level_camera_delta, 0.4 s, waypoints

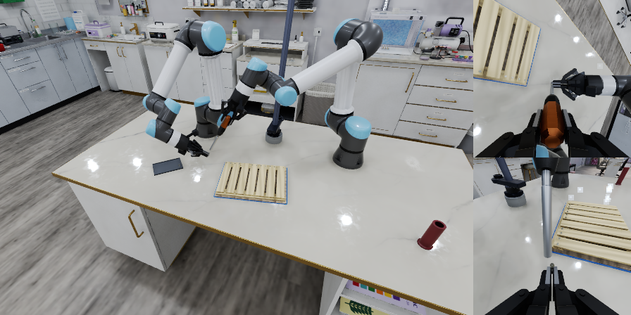R -183 720 999, 79 61 10, 12 0 -99, 2. L -57 544 1021, -50 86 -8, -86 -50 -10, 29. Camera 805, -2 60 80, 100 3 0

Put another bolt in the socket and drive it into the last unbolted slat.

R503493507502500484498 L500499500500500500481
